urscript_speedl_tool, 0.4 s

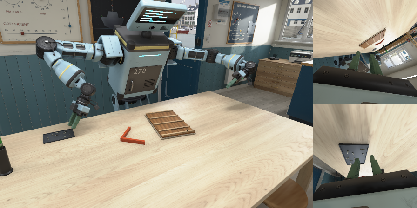R -431 496 909, -37 85 -37, 73 2 -68, 30. L 516 361 1300, -76 56 -32, -11 -60 -79, 28. Base. Camera 1321, 1 37 93, 100 -3 0

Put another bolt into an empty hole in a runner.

speedl(in_tool([-0.014, -0.098, 0.077, 0.08, -0.07, 0.21]), a=5) # right
rq_move(185) # right
speedl(in_tool([0.000, 0.000, 0.000, 0.00, 0.00, 0.00]), a=5) # left
rq_move(190) # left
set_base([0.000, 0.000, 0.000])
